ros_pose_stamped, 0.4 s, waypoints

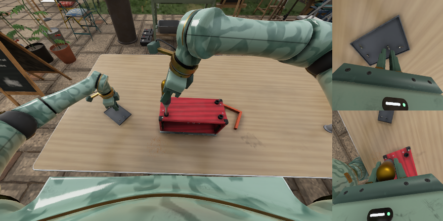R 397 4 292, 7 34 -94, 98 -19 1, 34. L 519 302 34, 0 0 -100, 97 24 0, 11. Base. Head 0 57. Camera 139 0 590, 54 0 -84, 0 -100 0
right_pose: {position: {x: 0.3972, y: 0.0035, z: 0.2922}, orientation: {x: -0.758, y: -0.629, z: -0.137, w: 0.109}}
right_gripper: {position: 0.0338}
left_pose: {position: {x: 0.5193, y: 0.3016, z: 0.0344}, orientation: {x: -0.618, y: -0.786, z: 0.002, w: 0.001}}
left_gripper: {position: 0.0111}
base: {forward: 0.0000, left: 0.0000, turn_left: 0.000}
head: {pan: 0.000, tilt: 0.996}

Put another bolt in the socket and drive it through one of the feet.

right_pose: {position: {x: 0.3979, y: 0.0037, z: 0.2892}, orientation: {x: -0.758, y: -0.628, z: -0.132, w: 0.112}}
right_gripper: {position: 0.0242}
left_pose: {position: {x: 0.5197, y: 0.3016, z: 0.0342}, orientation: {x: -0.618, y: -0.786, z: 0.002, w: 0.001}}
base: {forward: -0.0006, left: -0.0005, turn_left: -0.001}
